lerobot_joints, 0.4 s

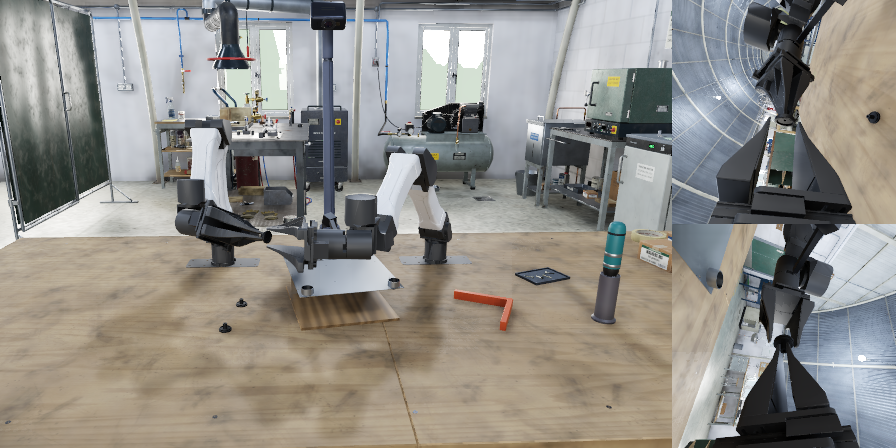R joints -1 6 142 -66 40 67, 444 -152 195, 66 75 9, -41 26 87, 7. L joints 30 46 80 -38 28 90, 458 -128 196, -3 -100 2, 3 -2 -100, 34. Camera 1451 -45 502, -96 4 -27, 4 100 0
{"right_j1.pos": -1.3, "right_j2.pos": 5.9, "right_j3.pos": 142.3, "right_j4.pos": -66.0, "right_j5.pos": 40.2, "right_j6.pos": 67.4, "right_grip.pos": 10, "left_j1.pos": 30.1, "left_j2.pos": 46.0, "left_j3.pos": 80.1, "left_j4.pos": -38.0, "left_j5.pos": 28.3, "left_j6.pos": 89.7, "left_grip.pos": 45}

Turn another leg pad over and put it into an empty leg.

{"right_j1.pos": -1.3, "right_j2.pos": 5.9, "right_j3.pos": 142.3, "right_j4.pos": -66.0, "right_j5.pos": 40.2, "right_j6.pos": 67.4, "right_grip.pos": 5, "left_j1.pos": 30.1, "left_j2.pos": 46.0, "left_j3.pos": 80.8, "left_j4.pos": -38.9, "left_j5.pos": 28.3, "left_j6.pos": 90.0, "left_grip.pos": 41}
